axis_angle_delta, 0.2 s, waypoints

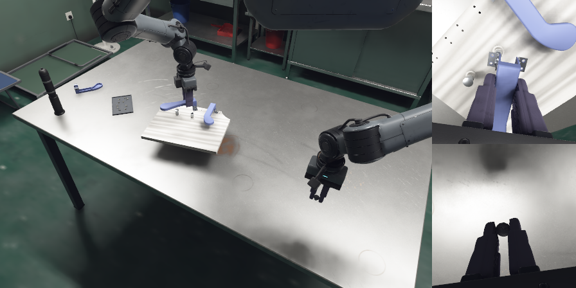R -100 -87 183, 0 0 -100, 51 86 0, 16. L 378 298 181, 0 0 -100, -95 -32 0, 23. Base. Camera -653 232 900, 73 -3 -68, -4 -100 1

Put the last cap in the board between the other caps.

right position: 0.1 0.1 0.0; rotation: 0.24 -0.92 0.31 0.1; gripper: 0.0
left position: 0.1 0.1 0.1; rotation: 0.94 -0.17 -0.29 0.1; gripper: 0.0
base: 2.9 4.8 0.0
